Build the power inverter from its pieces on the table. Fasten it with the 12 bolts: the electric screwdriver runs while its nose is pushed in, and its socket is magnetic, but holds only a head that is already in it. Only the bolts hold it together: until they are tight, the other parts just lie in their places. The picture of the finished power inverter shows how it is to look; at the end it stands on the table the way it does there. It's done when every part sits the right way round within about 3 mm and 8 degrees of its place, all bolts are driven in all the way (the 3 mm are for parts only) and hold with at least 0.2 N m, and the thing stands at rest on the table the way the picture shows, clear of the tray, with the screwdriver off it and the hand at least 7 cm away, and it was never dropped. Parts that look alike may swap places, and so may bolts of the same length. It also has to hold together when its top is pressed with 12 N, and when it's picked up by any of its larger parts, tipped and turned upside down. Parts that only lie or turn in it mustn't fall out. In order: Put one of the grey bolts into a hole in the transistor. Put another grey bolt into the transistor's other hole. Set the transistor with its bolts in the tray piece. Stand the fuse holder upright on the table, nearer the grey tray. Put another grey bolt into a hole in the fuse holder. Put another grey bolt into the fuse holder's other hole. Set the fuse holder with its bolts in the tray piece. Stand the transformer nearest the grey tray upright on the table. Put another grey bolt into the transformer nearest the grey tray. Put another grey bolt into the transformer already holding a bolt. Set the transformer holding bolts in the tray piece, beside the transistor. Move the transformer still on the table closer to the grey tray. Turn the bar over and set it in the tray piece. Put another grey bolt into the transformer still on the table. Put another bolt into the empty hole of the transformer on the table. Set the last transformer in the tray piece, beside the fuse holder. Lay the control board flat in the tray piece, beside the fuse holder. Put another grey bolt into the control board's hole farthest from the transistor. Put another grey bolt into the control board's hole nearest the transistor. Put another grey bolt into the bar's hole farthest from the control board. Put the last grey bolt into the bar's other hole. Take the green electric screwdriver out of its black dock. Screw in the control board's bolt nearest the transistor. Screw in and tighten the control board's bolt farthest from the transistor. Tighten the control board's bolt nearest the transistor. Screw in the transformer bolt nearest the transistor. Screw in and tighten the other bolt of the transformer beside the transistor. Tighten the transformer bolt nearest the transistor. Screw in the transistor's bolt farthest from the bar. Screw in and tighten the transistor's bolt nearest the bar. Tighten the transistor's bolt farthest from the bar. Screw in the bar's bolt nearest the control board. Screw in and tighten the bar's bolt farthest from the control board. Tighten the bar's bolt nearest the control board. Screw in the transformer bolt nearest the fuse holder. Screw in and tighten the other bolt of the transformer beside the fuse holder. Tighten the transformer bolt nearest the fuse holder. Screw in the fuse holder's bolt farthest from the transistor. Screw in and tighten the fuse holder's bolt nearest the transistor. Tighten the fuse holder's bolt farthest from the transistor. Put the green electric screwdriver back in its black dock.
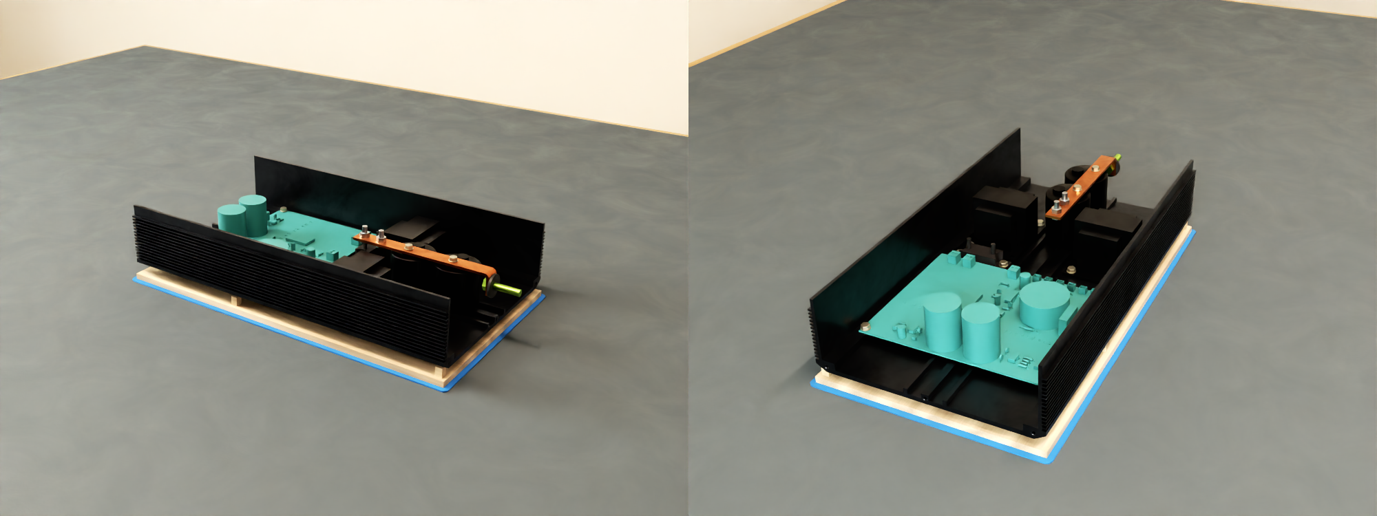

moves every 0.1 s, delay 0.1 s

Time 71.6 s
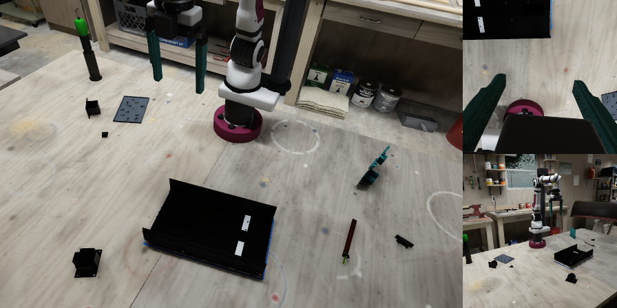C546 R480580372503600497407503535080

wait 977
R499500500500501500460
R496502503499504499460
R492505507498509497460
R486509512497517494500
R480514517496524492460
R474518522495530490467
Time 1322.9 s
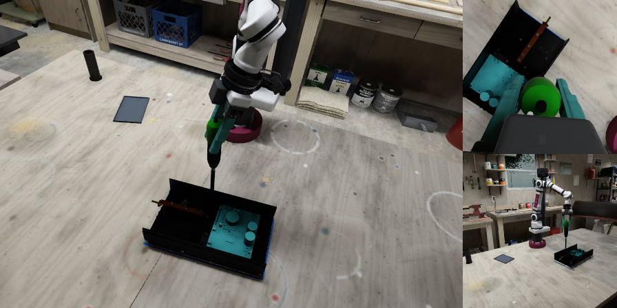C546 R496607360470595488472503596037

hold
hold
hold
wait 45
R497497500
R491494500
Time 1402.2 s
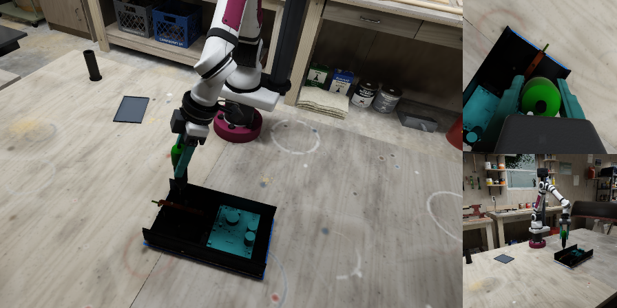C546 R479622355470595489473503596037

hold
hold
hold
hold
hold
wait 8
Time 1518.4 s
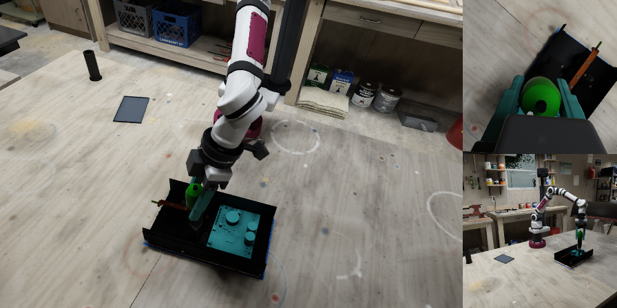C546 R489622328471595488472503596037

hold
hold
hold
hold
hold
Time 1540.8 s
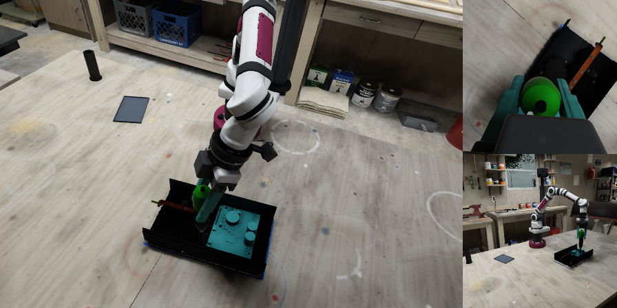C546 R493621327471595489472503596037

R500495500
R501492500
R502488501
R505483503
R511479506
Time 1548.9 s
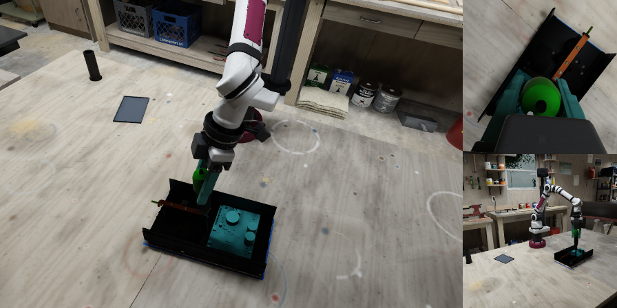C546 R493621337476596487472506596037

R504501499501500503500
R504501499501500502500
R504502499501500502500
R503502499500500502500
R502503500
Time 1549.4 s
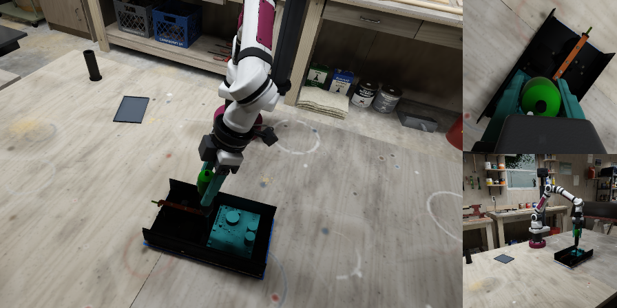C546 R495621336471595489472503596037

hold
R500503500
R500503500
hold
hold
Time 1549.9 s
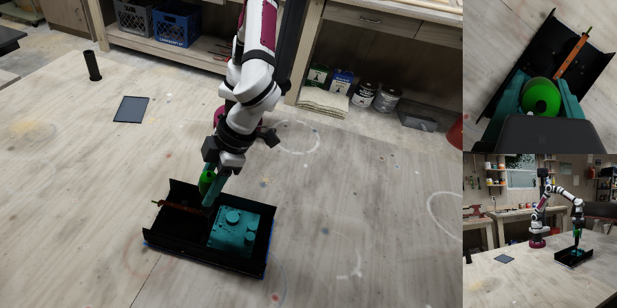C546 R495621336471595489472503596037

hold
hold
hold
hold
hold
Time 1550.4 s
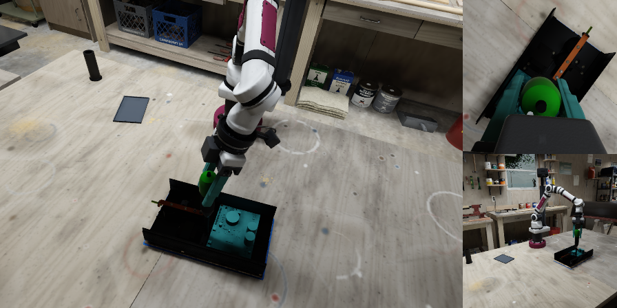C546 R495621336471595489472503596037

hold
hold
hold
hold
hold
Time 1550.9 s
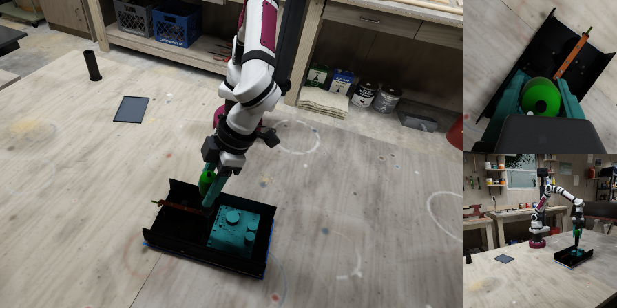C546 R495621336471595489472503596037

hold
hold
hold
hold
hold
hold
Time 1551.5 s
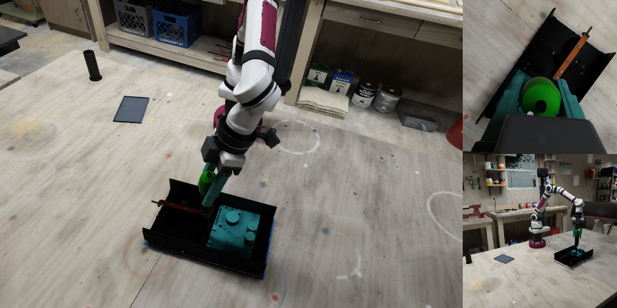C546 R495621336471595489472503596037

hold
R500503500
R500504500
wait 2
R500503500
hold
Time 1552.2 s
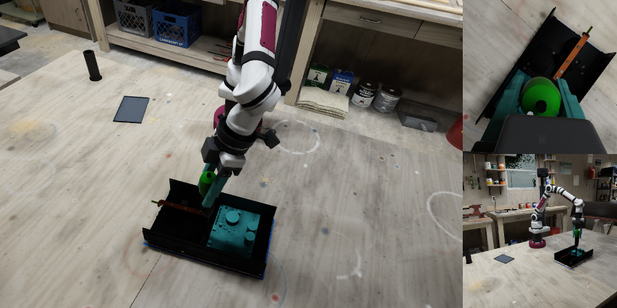C546 R495622336471595488472503596037

hold
R500503500
hold
hold
R500503500
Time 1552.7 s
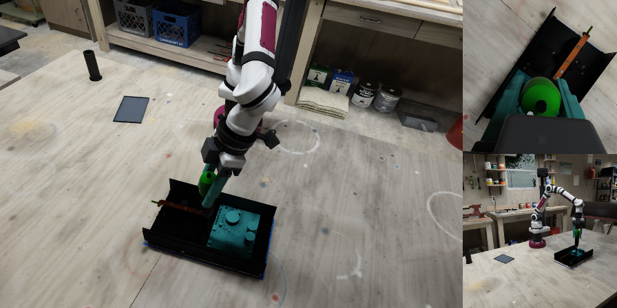C546 R495622336471595489472503596037

hold
hold
R500503500
hold
hold
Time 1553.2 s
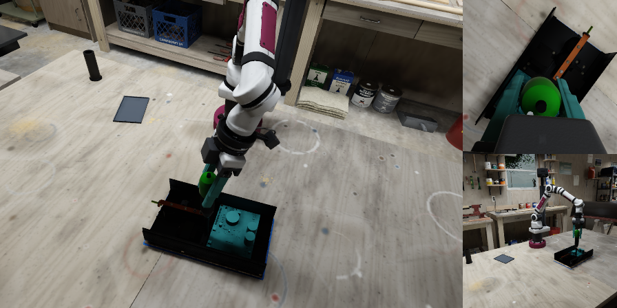C546 R495622336471595489472503596037

R500503500
hold
R500503500
hold
R500503500
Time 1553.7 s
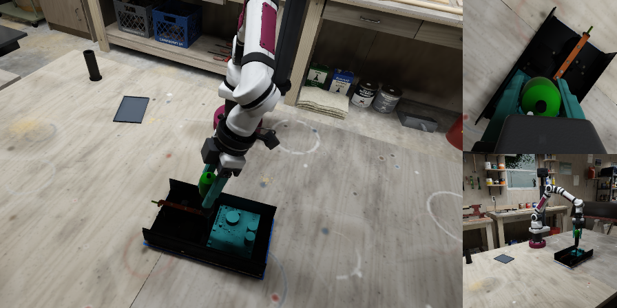C546 R495622336471595489472503596037

hold
hold
R500503500
hold
hold
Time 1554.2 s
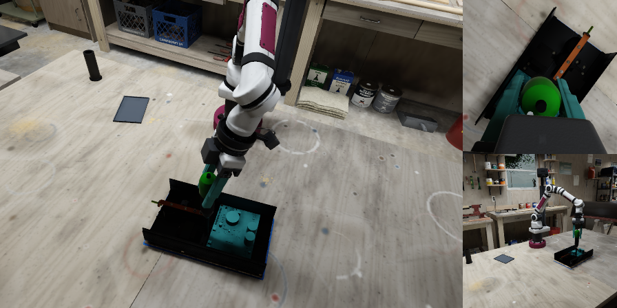C546 R495622336471595488472503596037

hold
hold
hold
hold
hold
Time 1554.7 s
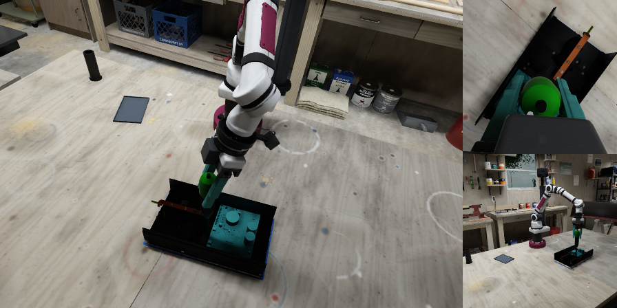C546 R495622336471595488472503596037

hold
hold
hold
hold
hold
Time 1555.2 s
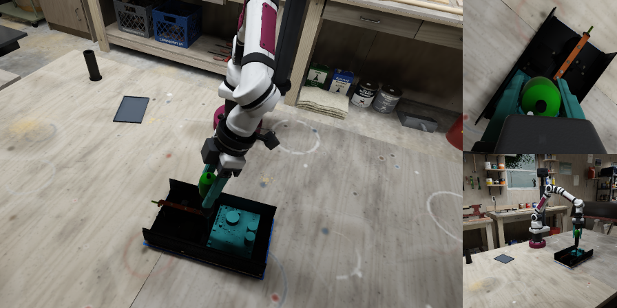C546 R495622336471595488472503596037

hold
hold
hold
hold
hold
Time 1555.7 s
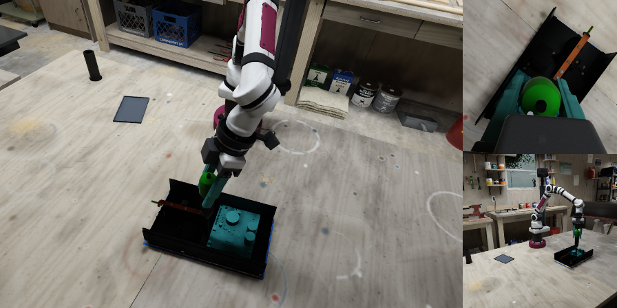C546 R495622336471595488472503596037

hold
hold
hold
hold
hold
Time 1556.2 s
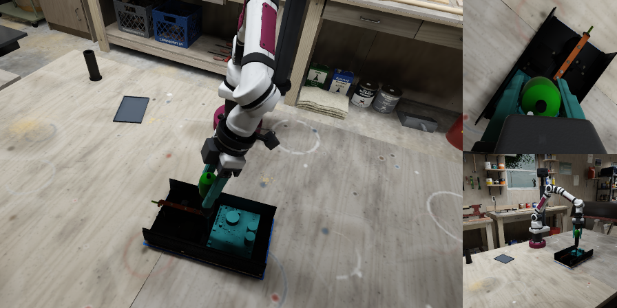C546 R495622336471595488472503596037

hold
hold
hold
hold
hold
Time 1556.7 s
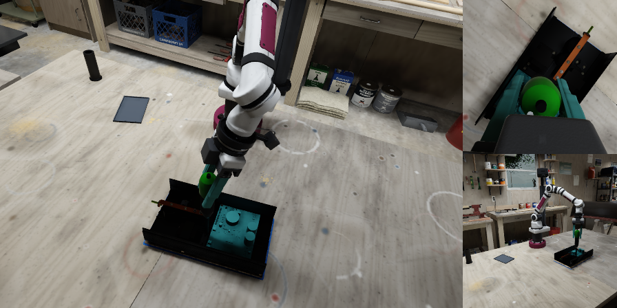C546 R495622336471595488472503596037

hold
hold
hold
hold
hold
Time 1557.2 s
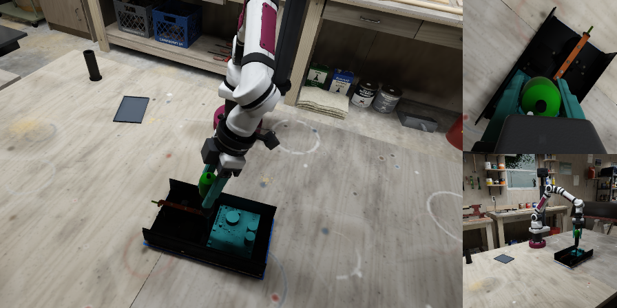C546 R495622336471595488472503596037

R500502500
R500501500
R500497500
R500491500
R500482500
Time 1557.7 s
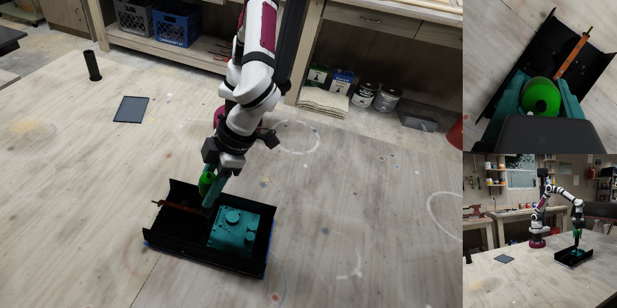C546 R495621336471595489472503596037

R500470500
R499466498
R499468495
R498484490
R496504485
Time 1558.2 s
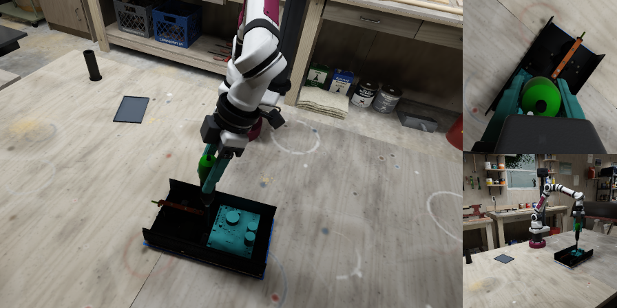C546 R495607335471595488472503596037

R496519483
R497527484
R498524489
R499517495
R499510498
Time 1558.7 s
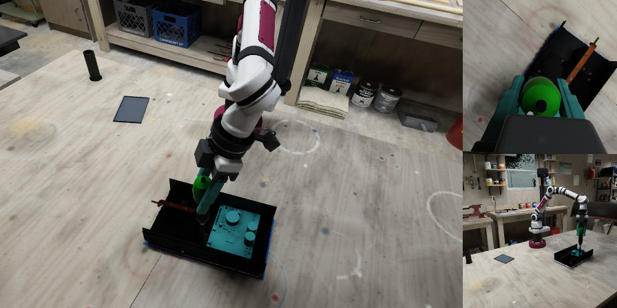C546 R493617327471595489472503596037

R500504499
hold
R500499500
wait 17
R501500500
R501501500
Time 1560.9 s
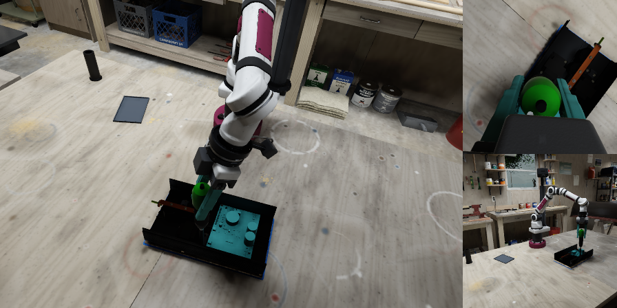C546 R493619327471595488472503596037

R500502500
hold
R500501500
R500501500
R500502500
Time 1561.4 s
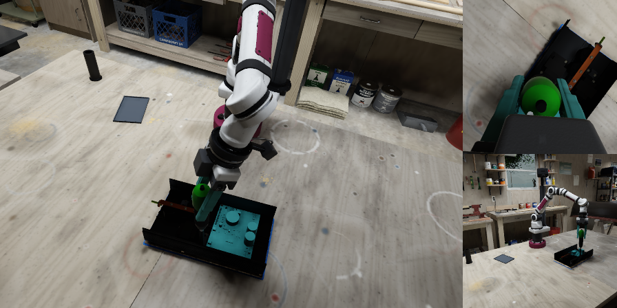C546 R493620327471595488472503596037

hold
R500503501
R500504500
hold
hold
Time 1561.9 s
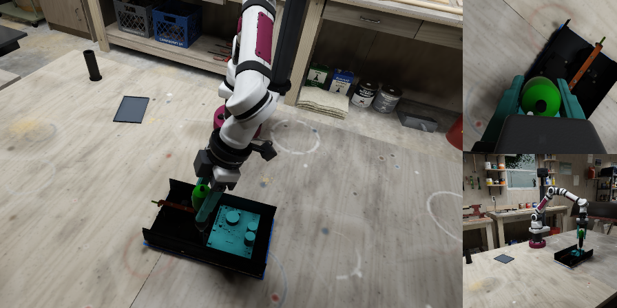C546 R493621327471595488472503596037

hold
hold
R500502500
R500504500
hold
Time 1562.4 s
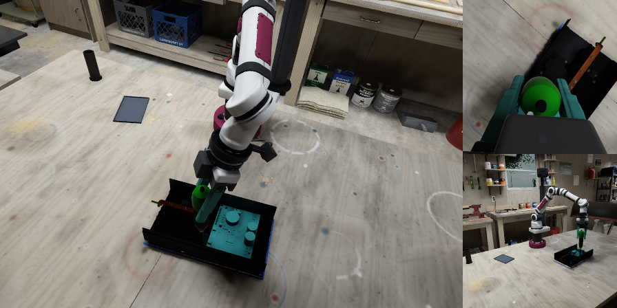C546 R493621327471595489472503596037

R500504500
R500504500
hold
hold
hold
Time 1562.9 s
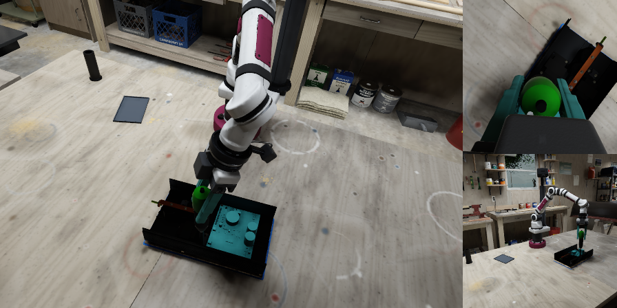C546 R493622327471595489472503596037

hold
hold
hold
hold
hold
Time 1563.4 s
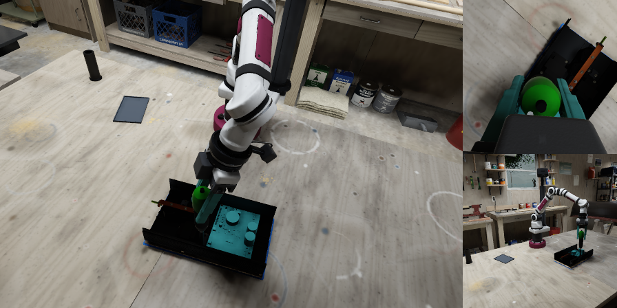C546 R493622327471595489472503596037

hold
hold
hold
hold
hold
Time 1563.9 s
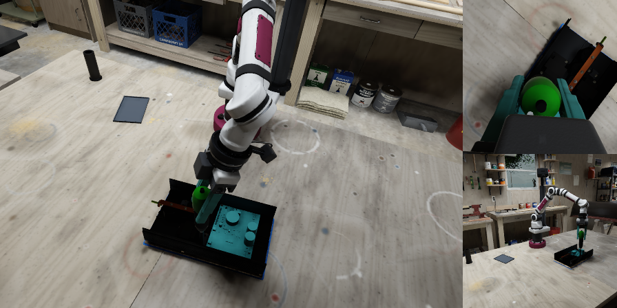C546 R493622327471595488472503596037

hold
hold
hold
hold
hold
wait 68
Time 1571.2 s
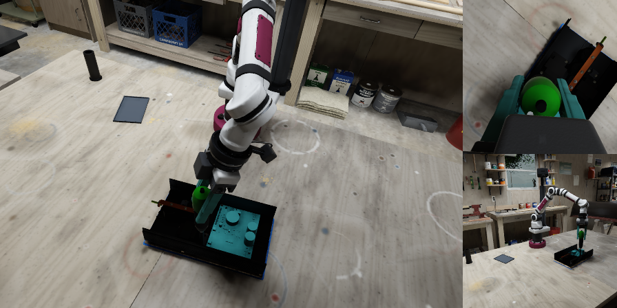C546 R493622327471595489472503596037

hold
hold
hold
hold
hold
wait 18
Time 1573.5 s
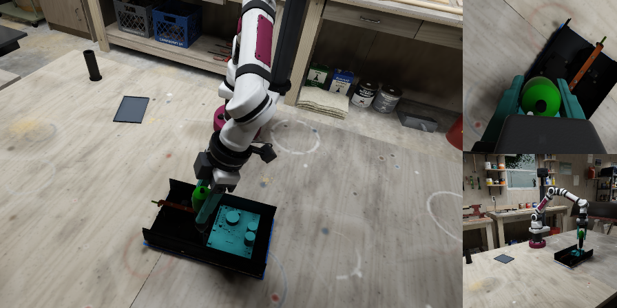C546 R493622327471595489472503596037

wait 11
R500502500
R500500500
R500496500
R500491501
R500482500
R500475500
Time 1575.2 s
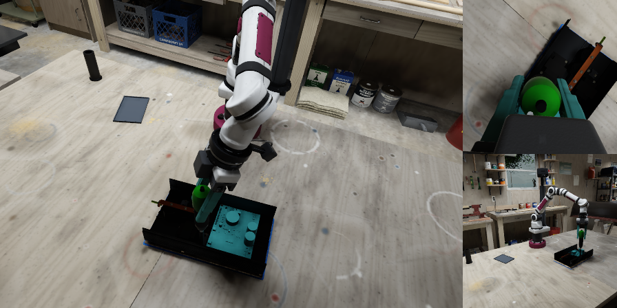C546 R493619327471595488472503596037

R500470500
R500468500
R500466500
R498464501
R495462504498500500500
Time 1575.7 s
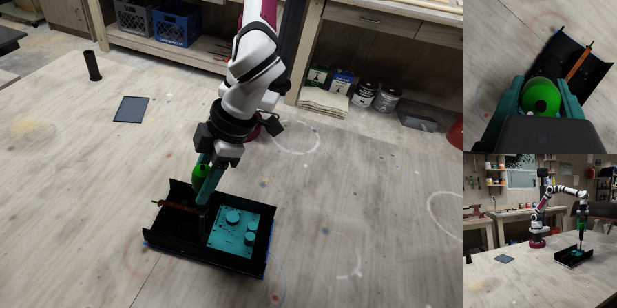C546 R493603327471595488472503596037

R491459507496501500500
R485456512494501501500
R480455517492501501500
R477456521491501501500
R476457524492502502500
